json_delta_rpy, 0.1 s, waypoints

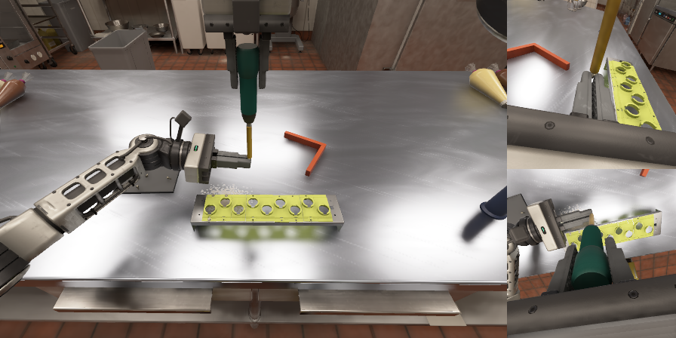R 485 9 278, 1 0 -100, 0 -100 0, 34. L 484 18 96, 0 -99 -13, -100 0 0, 2. Base. Head 0 45. Camera 122 0 434, 71 0 -71, 0 -100 0

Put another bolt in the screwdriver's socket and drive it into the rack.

{"right": {"position": {"x": -0.1, "y": 0.0, "z": 1.8}, "rotation": {"roll": 0.1, "pitch": -0.1, "yaw": -0.3}, "grip": 0.22}, "left": {"position": {"x": -0.2, "y": -0.5, "z": 2.4}, "rotation": {"roll": -0.4, "pitch": 0.4, "yaw": -0.1}, "grip": 0.04}, "base": {"forward": 0.5, "left": 0.0, "turn_left": 0.0}, "head": {"pan": -0.2, "tilt": -0.7}}
